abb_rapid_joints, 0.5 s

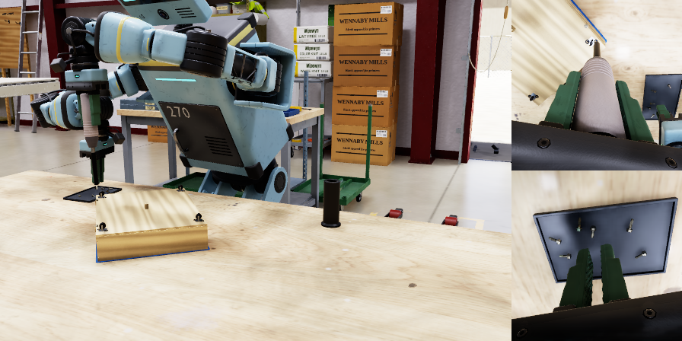R joints 96 36 -82 127 69 -100 156, 374 -132 808, 3 -6 -100, 93 38 0, 11. L joints 130 18 -84 89 99 -102 71, 514 59 1010, 1 5 -100, -2 -100 -5, 34. Torso joints 370. Base. Camera 1254 1145 1168, -77 -60 -22, -61 79 -1
T_ROB_R: MoveAbsJ [95.8,36.2,-81.6,127.5,69.5,-100.3,156.3], vmax, fine, tool0;
T_ROB_R: g_MoveTo 10.5;
T_ROB_L: MoveAbsJ [130.5,18.2,-84.4,88.8,98.7,-101.5,71.0], vmax, fine, tool0;
T_ROB_L: g_MoveTo 33.6;
Set_torso [370.4];
Set_base [0.0,0.0,0.0];

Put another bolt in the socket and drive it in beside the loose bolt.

T_ROB_R: MoveAbsJ [94.8,36.0,-83.1,127.0,67.0,-100.2,156.3], vmax, fine, tool0;
T_ROB_L: MoveAbsJ [130.5,18.1,-84.3,88.8,98.8,-101.6,71.1], vmax, fine, tool0;
T_ROB_L: g_MoveTo 0.6;
